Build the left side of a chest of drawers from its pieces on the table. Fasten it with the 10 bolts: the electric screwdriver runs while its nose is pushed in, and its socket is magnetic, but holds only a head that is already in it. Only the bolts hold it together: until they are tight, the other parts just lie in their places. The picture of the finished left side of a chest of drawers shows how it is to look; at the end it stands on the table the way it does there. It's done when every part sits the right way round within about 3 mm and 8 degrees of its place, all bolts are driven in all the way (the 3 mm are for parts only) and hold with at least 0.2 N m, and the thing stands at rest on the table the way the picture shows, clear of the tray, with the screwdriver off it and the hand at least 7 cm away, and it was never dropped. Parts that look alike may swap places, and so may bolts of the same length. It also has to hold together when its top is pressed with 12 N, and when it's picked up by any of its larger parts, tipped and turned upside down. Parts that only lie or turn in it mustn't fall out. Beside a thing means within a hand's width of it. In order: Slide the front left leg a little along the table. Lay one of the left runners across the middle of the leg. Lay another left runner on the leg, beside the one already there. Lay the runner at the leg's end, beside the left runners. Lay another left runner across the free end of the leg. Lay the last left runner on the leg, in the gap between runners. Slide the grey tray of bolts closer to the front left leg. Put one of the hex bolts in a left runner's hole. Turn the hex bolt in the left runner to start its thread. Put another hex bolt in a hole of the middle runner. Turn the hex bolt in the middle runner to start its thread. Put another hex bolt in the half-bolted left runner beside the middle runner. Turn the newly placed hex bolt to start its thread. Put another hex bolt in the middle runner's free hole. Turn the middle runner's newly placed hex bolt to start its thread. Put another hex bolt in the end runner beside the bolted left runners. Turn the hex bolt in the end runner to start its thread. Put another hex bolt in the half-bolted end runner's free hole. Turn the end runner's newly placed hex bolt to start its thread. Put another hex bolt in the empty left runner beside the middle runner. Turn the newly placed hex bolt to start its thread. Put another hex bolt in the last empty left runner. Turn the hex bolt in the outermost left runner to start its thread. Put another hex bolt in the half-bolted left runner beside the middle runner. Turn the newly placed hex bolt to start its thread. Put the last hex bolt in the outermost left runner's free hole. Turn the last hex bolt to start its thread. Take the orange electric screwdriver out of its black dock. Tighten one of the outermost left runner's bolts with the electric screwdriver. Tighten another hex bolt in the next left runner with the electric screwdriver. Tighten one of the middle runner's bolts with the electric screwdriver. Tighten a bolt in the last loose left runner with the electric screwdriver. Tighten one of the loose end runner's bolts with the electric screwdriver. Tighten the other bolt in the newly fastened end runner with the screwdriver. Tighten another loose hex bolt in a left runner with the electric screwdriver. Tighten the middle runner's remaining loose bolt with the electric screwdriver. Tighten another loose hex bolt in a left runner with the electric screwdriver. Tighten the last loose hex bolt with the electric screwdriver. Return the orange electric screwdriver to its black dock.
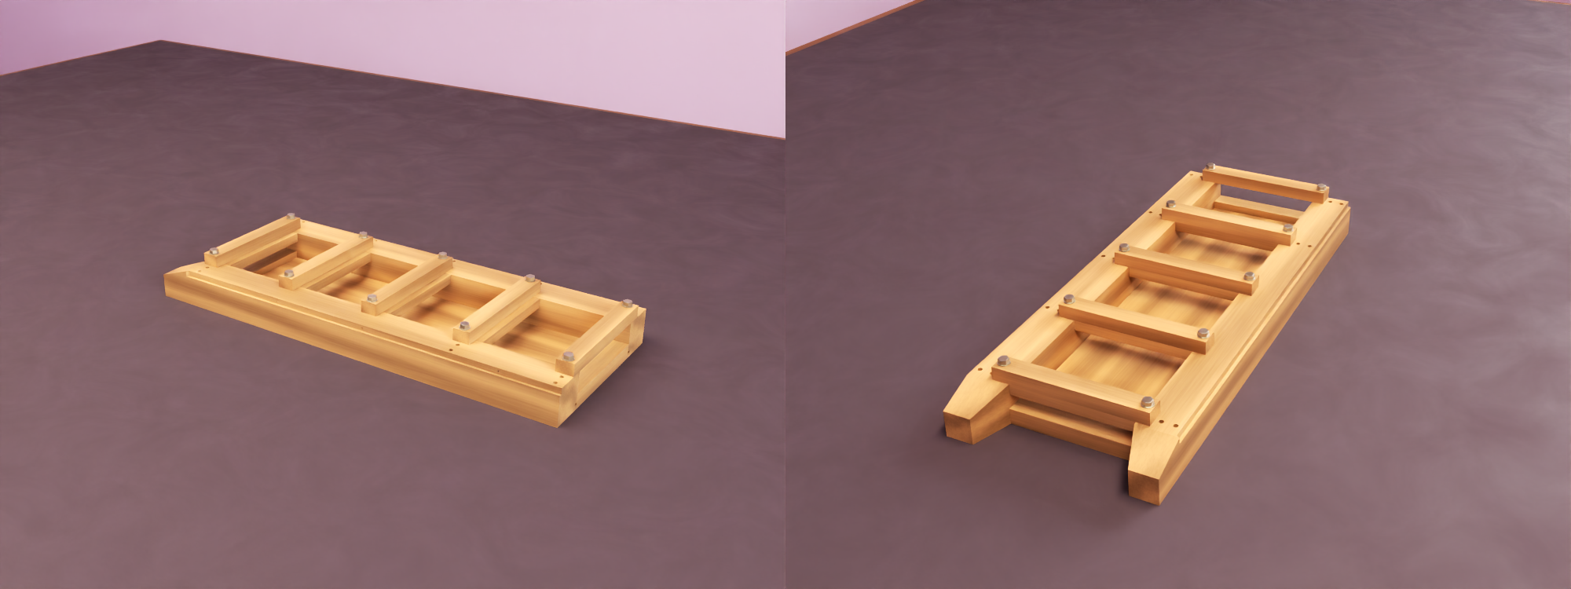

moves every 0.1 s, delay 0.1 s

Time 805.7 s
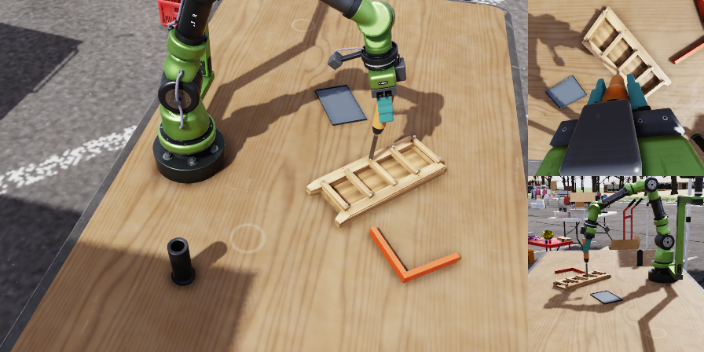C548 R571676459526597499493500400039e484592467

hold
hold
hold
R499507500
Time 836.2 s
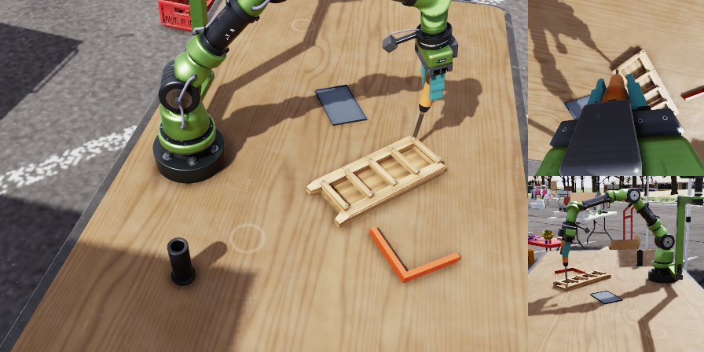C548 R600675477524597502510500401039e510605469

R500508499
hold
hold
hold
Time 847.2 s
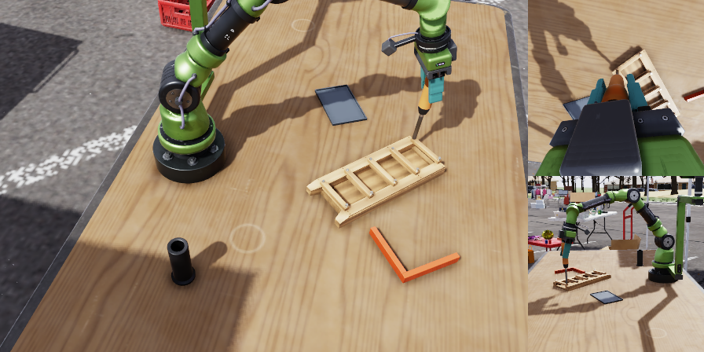C548 R600677477524597502510500401039e510605469

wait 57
R500509500
hold
hold
hold
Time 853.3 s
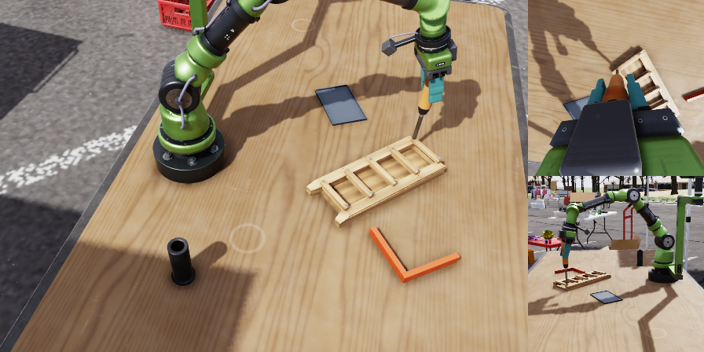C548 R600677477524597502510500401039e510605469

hold
hold
R499508499
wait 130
R499509500
hold
hold
hold
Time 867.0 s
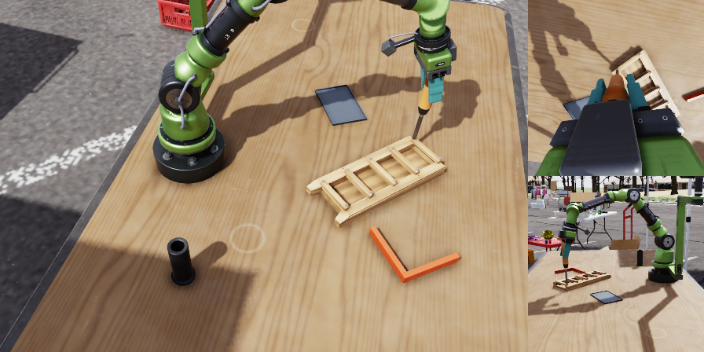C548 R600677477525597502510500401039e510605469

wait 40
R499508500
R499505500
R499503499
R499501499
R499501500
R499502500
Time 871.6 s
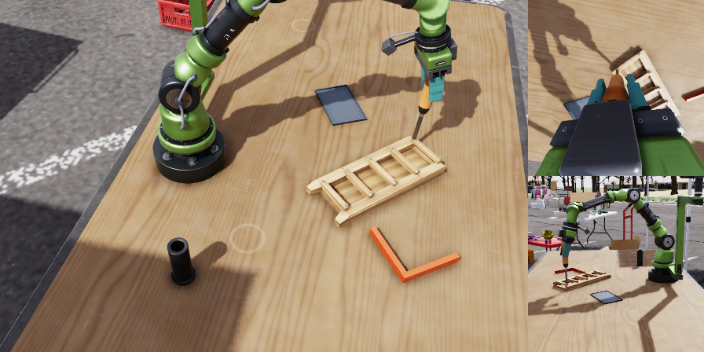C548 R600676477525597502510500401039e510605469

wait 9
R499505500
R499507500
R499507500
R499507499
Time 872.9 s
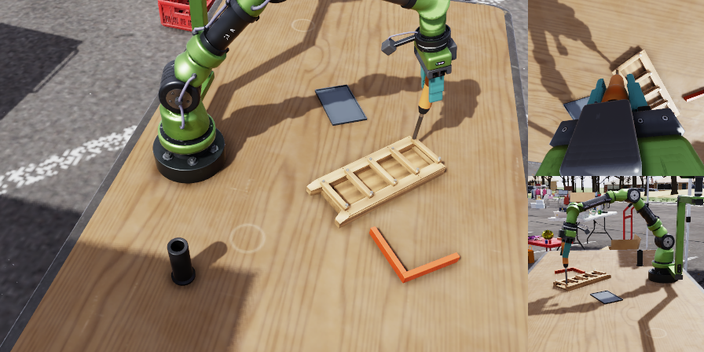C548 R600677477525597502511499401039e510605469

R499508499
hold
R499508500
hold
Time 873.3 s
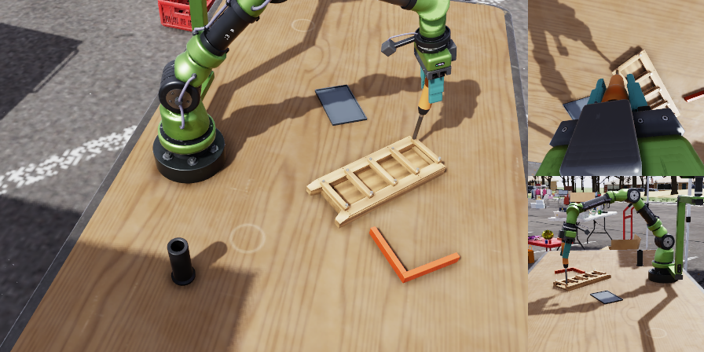C548 R600677477525597502510500401039e510605469

R499509500
hold
hold
hold
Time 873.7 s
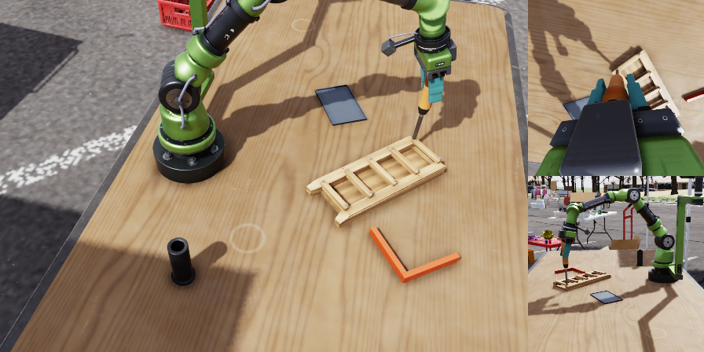C548 R600677477525597502510499401039e510605469

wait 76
R500509499
R501508498502500502500
R503507494504500503500
R505505491507501505500
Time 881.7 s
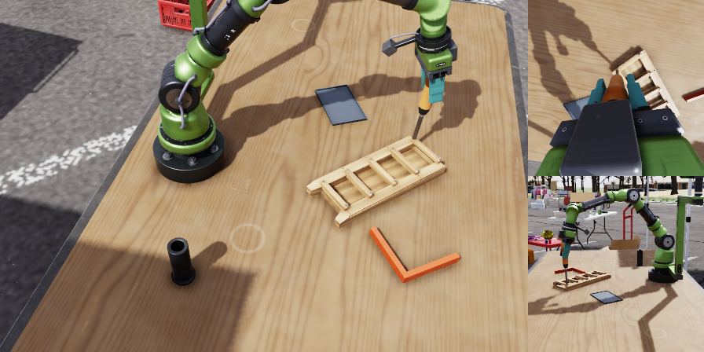C548 R600677476523597504511502401039e511606468

R508506487510501507500
R510507484513500509500
R511509481515500510500
R512511480515500510500
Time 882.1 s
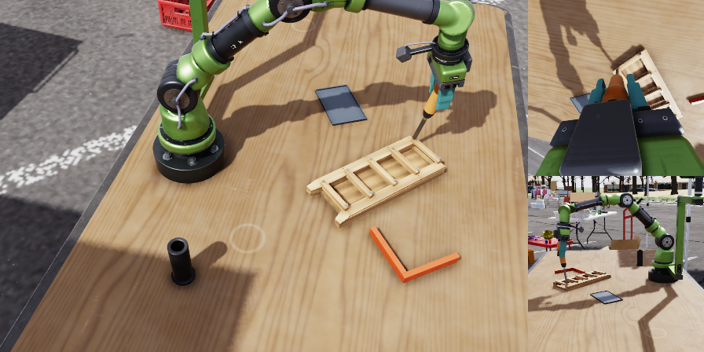C548 R604678470512597521509520402039e521617459

R511512482514500509500
R510512485511500507500
R508507489507500505500
R505502493503500502500
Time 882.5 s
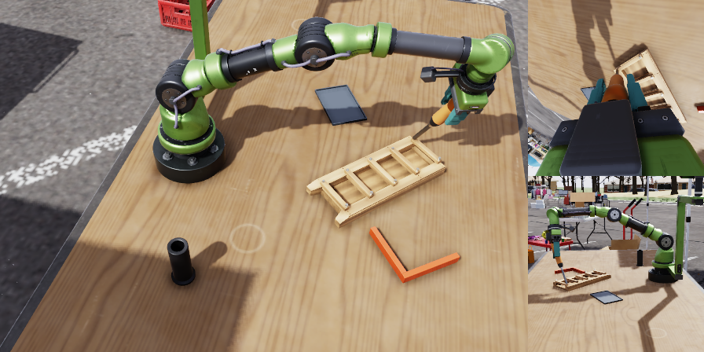C548 R608681463500591541505541409039e533639452

R503493496497501498500
R503485496490503495500
R503481496485504492500
R502482494481505489500
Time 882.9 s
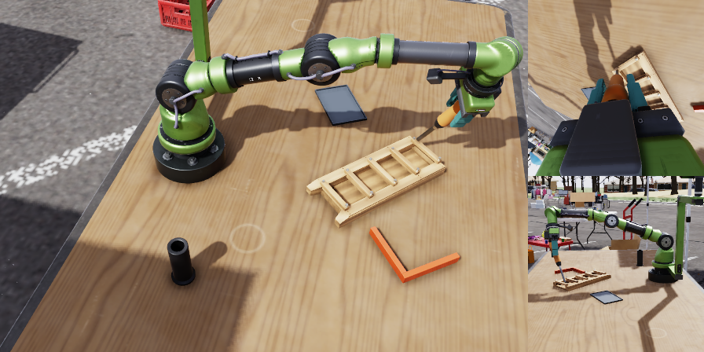C548 R610677461505594534504533406039e529630455

R501487495479505488500
R502493497480505488500
R502498498486504492500
R501499498492502495500
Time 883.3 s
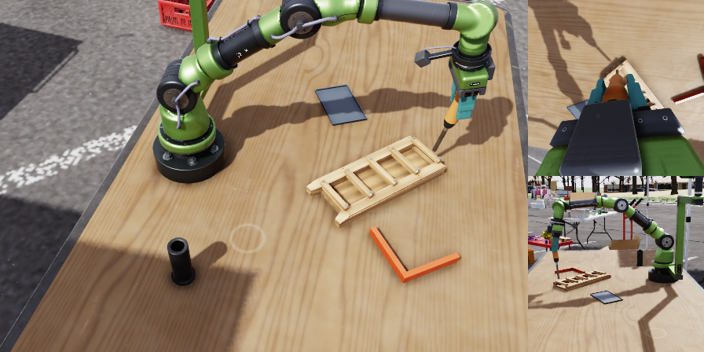C548 R610673459522597504500504400039e519614463

hold
hold
hold
hold
hold
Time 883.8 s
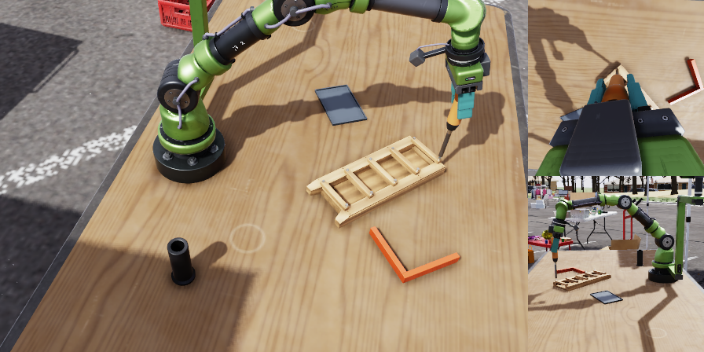C548 R611673459525597499499500400039e519613463

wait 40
R500500500
R500503500
R499505500
R499506500
R500506500
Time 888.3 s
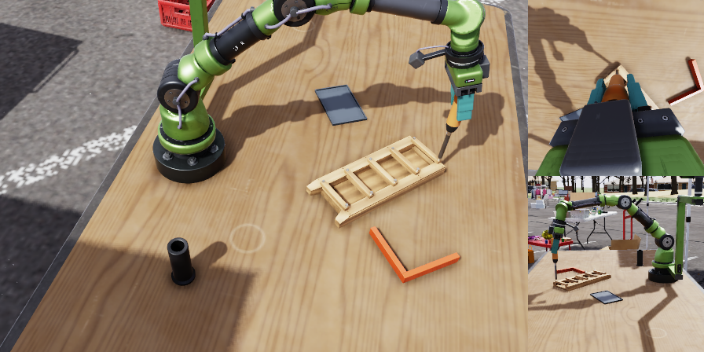C548 R610675459525597499499499400039e518613463

R500505500
R500506500
hold
R500506500
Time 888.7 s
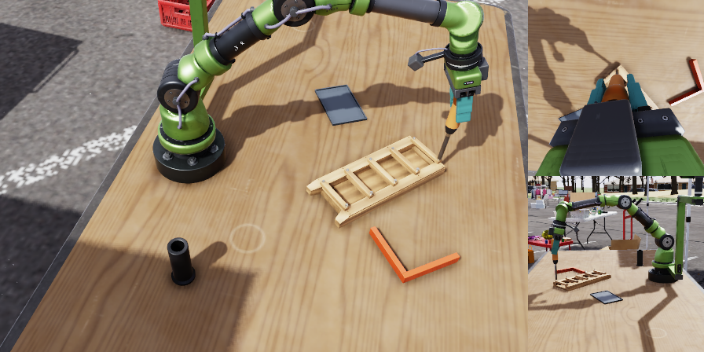C548 R611675459525597499499499400039e519613463

R500506500
R500506500
R500507500
hold
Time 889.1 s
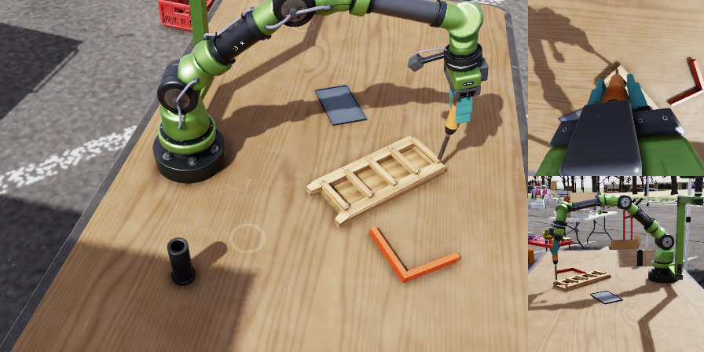C548 R611676459525597499499500400039e519613463

R500507500
hold
R500507500
R500507500
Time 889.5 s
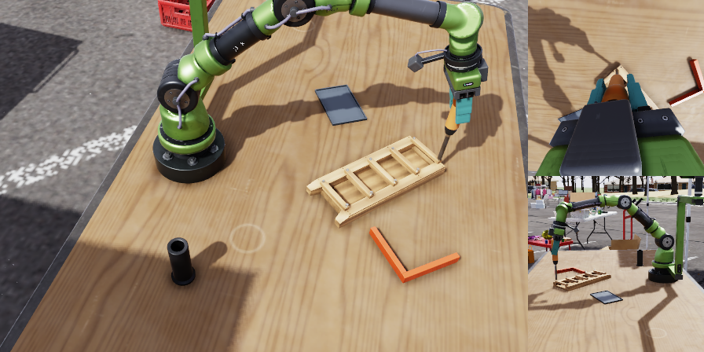C548 R611676459525597499499500400039e519613463

R500508500
hold
hold
hold
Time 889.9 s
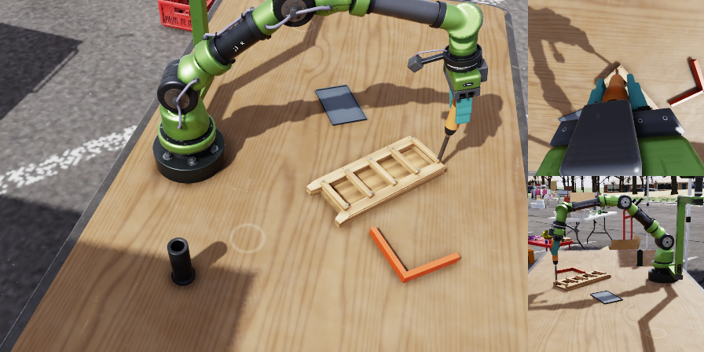C548 R610676459525597499499500400039e519613463

R500508500
hold
R500508500
hold
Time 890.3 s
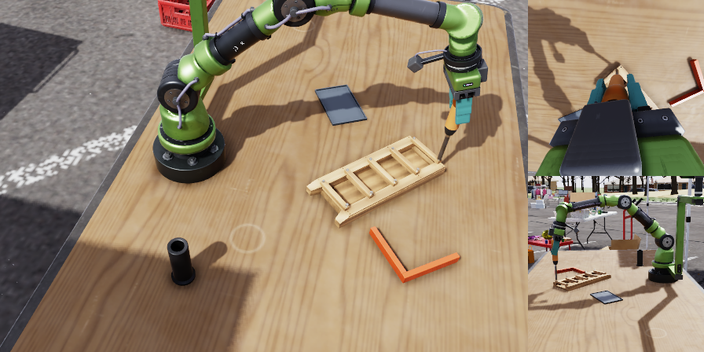C548 R610676459525597499499500400039e519613463

hold
R500508500
hold
hold
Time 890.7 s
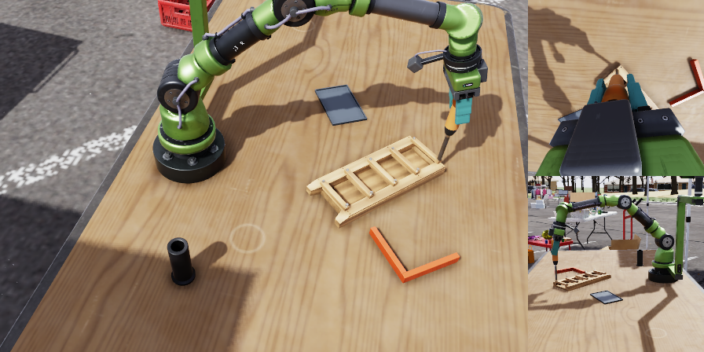C548 R610677459525597499499500400039e519613463

R500508500
hold
hold
R500508500
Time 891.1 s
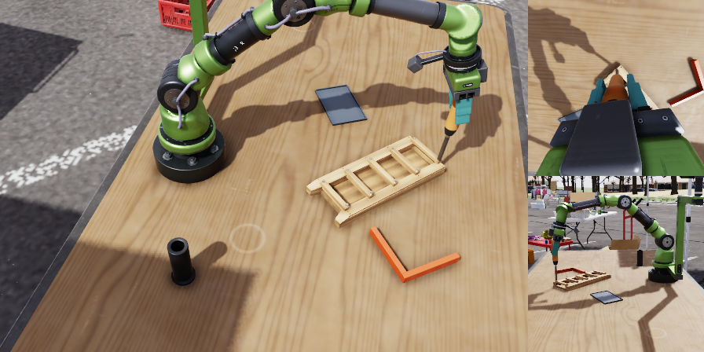C548 R610677459525597499499500400039e519613463

hold
R500508500
hold
hold
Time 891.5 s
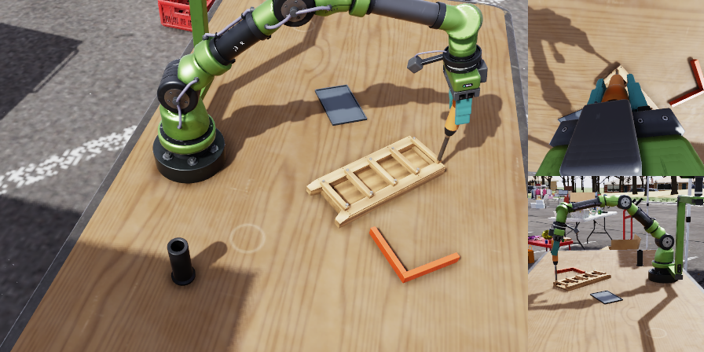C548 R610677459525597499499500400039e519613463

R500508500
hold
hold
R500508500
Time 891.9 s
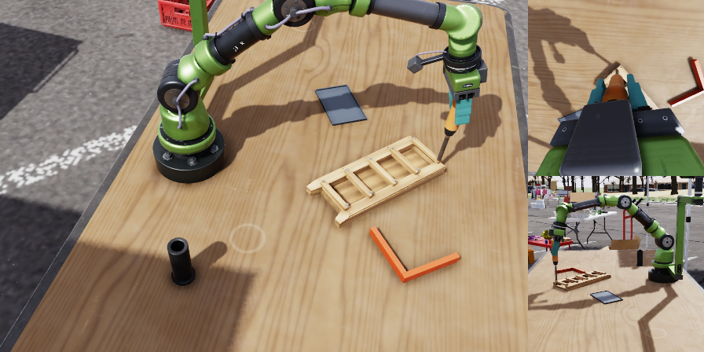C548 R610677459525597499499500400039e519613463

hold
hold
R500508500
hold
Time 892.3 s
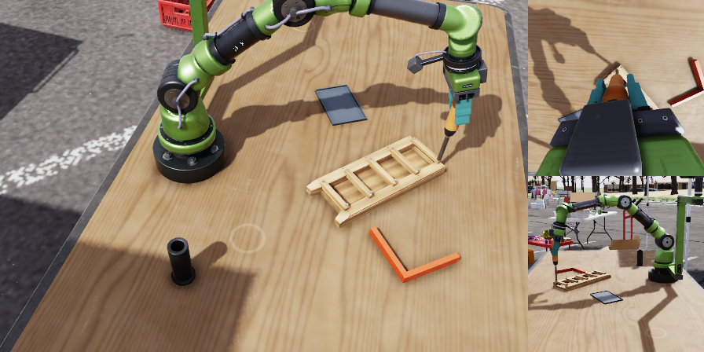C548 R610677459525597499499500400039e519613463

hold
R500508500
hold
hold
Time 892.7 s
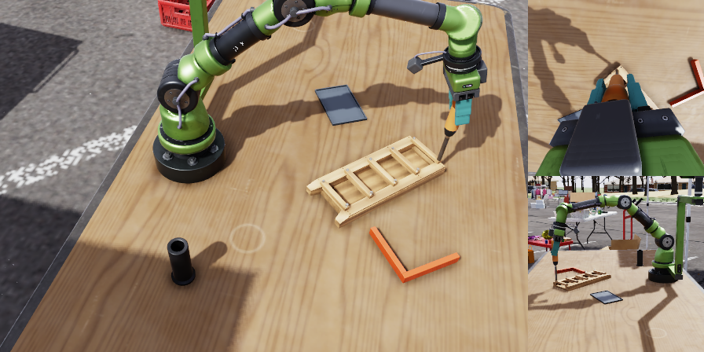C548 R610677459525597499499500400039e519613463

hold
hold
R500508500
hold
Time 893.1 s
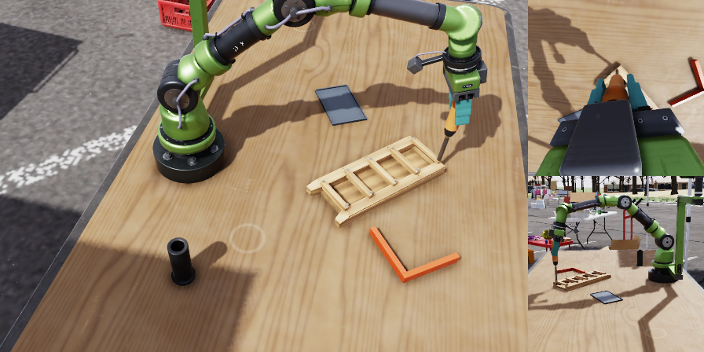C548 R611677459525597499500499400039e519613463

hold
hold
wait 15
R499507500
R499506499500500499500
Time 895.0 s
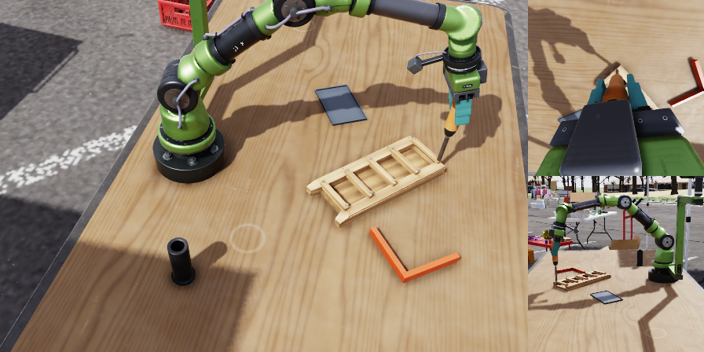C548 R611677459525597499499500400039e518613463

R496505497502500497500
R492503495504500495500e486486496
R488503492506500491500
R484504490508500488500
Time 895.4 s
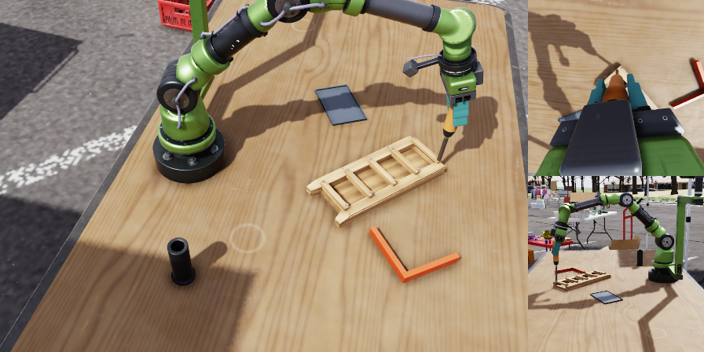C548 R608677457532595504499504400039e512607461

R480506489509501487500
R479508489509500487500
R480510489509500488500
R482510490508500490500
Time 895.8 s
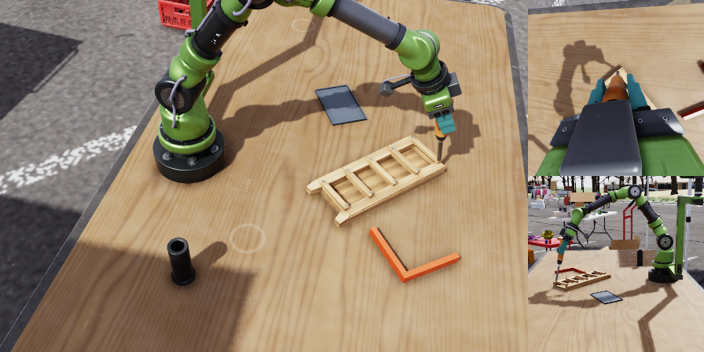C548 R601678453554583516502518402039e498599452

R486507492505500493500
R490502495503500496500
R494495497500500502500
R498487499496500508500
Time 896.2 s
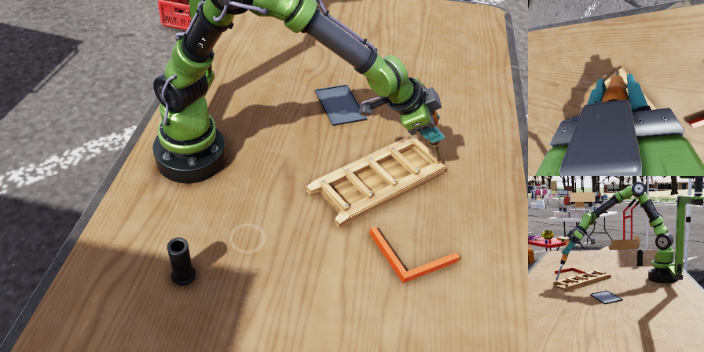C548 R595679449562575522503525403039e493598448

R501483501492501513500
R501484501489503518500
R501488500488504520500
R501494500488504520500
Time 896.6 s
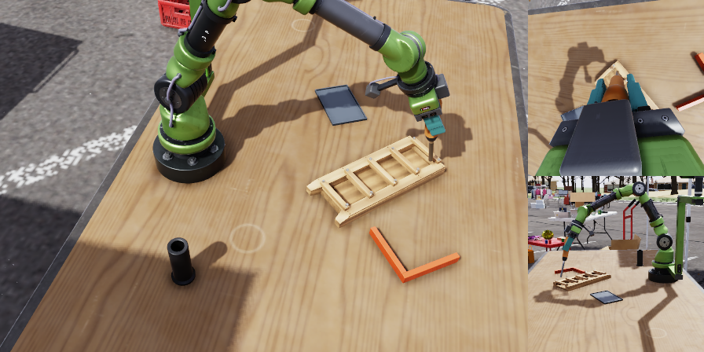C548 R595673450544590510497512401039e499598457

R502498500491503515500
R502501500494502509500
hold
R500500500499500501500
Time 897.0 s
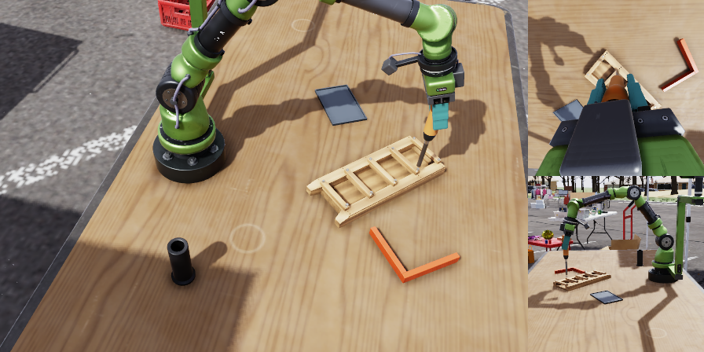C548 R596673450525597497492499400039e506602461

hold
hold
hold
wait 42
R501502501
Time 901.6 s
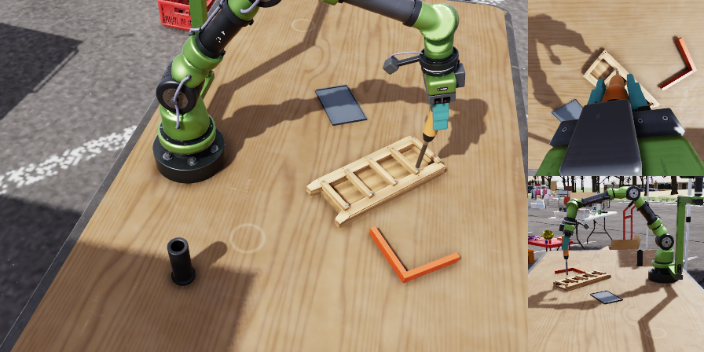C548 R596673450525597497492499400039e506602461

R503505502
R502506502
R501505500
R500507500
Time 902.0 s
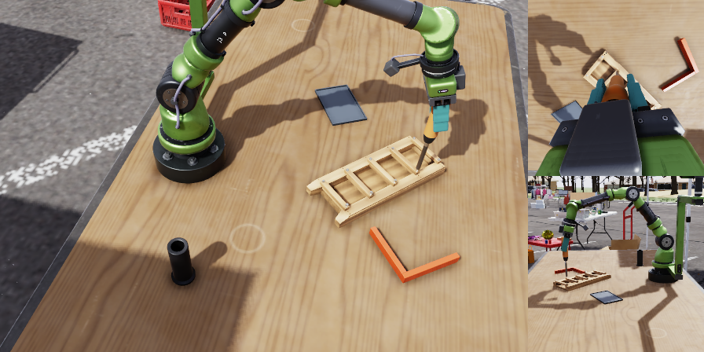C548 R597674450525597497492499400039e507603461

R500507500
R500505500501499500500
R500505500
R500506500
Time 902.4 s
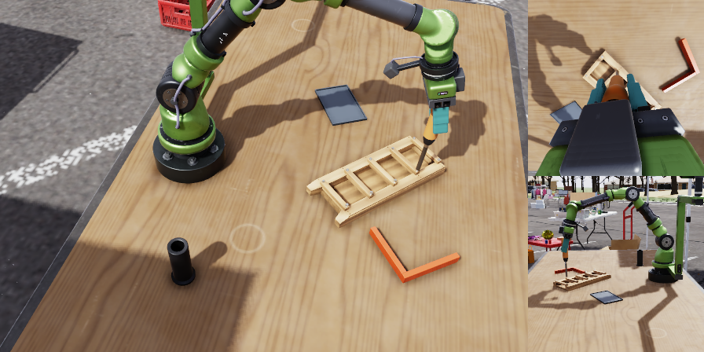C548 R597675450525597497492499400039e507603460

hold
R500506500
R499506501
R499507501
